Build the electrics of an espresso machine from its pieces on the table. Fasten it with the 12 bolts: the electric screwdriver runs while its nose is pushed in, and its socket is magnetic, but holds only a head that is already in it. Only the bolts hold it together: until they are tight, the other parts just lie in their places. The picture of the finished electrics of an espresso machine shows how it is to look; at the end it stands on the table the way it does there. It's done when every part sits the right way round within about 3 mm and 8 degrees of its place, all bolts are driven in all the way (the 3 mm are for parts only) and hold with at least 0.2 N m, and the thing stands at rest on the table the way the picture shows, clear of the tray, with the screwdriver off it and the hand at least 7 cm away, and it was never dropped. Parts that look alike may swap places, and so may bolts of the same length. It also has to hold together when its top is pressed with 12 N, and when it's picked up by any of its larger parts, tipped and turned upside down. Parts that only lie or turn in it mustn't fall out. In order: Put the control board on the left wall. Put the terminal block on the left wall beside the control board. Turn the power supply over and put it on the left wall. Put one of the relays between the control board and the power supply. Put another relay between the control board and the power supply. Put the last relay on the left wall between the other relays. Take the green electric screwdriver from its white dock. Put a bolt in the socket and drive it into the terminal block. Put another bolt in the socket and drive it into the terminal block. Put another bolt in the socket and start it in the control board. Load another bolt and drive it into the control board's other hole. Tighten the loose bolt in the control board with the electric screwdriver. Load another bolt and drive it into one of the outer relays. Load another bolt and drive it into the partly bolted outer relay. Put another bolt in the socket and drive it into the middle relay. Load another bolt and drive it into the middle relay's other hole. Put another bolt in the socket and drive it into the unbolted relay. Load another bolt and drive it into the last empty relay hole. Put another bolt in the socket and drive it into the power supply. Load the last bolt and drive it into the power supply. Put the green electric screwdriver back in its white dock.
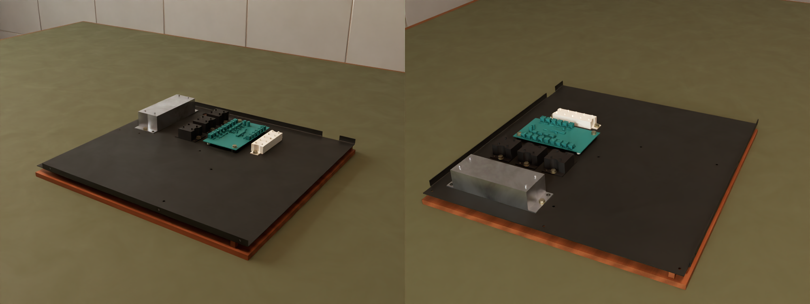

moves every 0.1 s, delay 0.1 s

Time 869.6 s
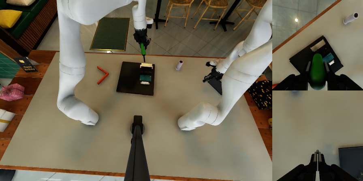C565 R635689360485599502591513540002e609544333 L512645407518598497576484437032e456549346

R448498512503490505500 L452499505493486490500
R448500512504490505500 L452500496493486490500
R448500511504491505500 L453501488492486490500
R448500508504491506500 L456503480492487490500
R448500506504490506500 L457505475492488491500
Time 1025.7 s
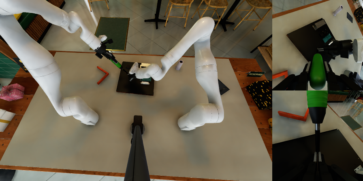C565 R488691377448573545548482586002e588596380 L462659385557581488559449438032e411539338

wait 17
R500500500500500500514
R500500500500500500503
hold
R501498499
R503496498499499500500 L499499500
R506493497498498500500 L497496501
R508491496497496500500 L495494502
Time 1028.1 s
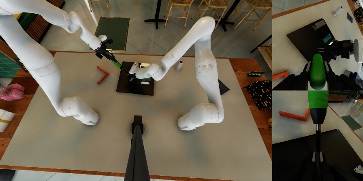C565 R489690377447573544547482586008e589594379 L462659385557581489559449438032e411539338

R508491497495493501500 L495492502
R507491498494492501500 L495493501
R507492499494491501500e534485488 L497495501
R506492499493491502500
R507493501493492502500
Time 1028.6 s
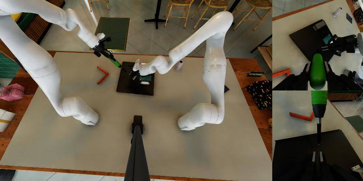C565 R493685375442575531536490593008e603586374 L460656386557581489560449438032e411538336

R505493499494492502500
R505495499495492501500
R504495500496494501500
R503496501497496501500
R502498501498498501500
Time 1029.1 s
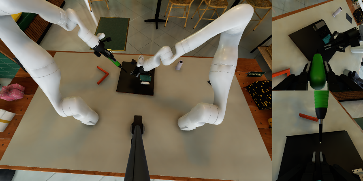C565 R495682374437576515523500597008e609574366 L460656385557581489560449438032e411538336

hold
R501500500
hold
hold
hold
